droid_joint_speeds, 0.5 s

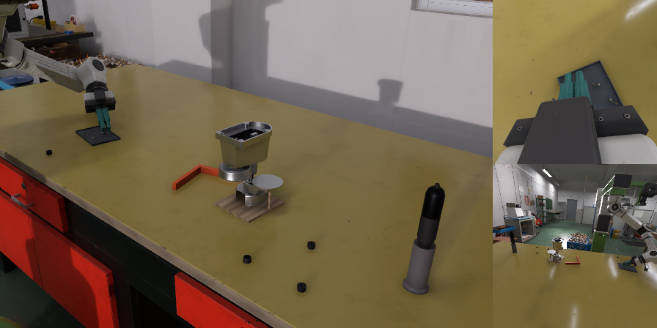R joints -85 63 117 77 -113 -84 124, 620 125 801, -30 -70 -64, -92 39 0, 6. Torso joints 468. Base. Camera -140 -1159 1346, 68 60 -43, 67 -74 2

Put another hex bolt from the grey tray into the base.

[0.01, 0.03, 0.02, 0.02, -0.03, 0.02, 0.00, 1.00, 0.088, 0.000, 0.000, 0.000]
